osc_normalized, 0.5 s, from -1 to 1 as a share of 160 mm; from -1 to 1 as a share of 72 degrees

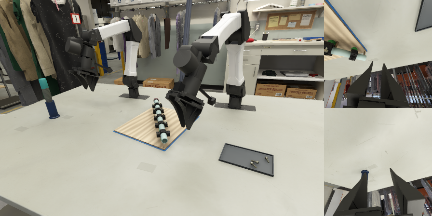R 312 -402 127, 40 -12 -91, 31 95 0, 61. L 481 149 94, 51 -23 -83, 61 78 16, 26. Camera 971 268 381, -84 -35 -41, -37 93 -4

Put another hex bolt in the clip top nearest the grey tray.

[0.000, 0.000, 0.000, 0.000, 0.000, 0.000, -0.64, 0.129, 0.714, -0.170, 0.066, 0.180, 0.103, 0.31]
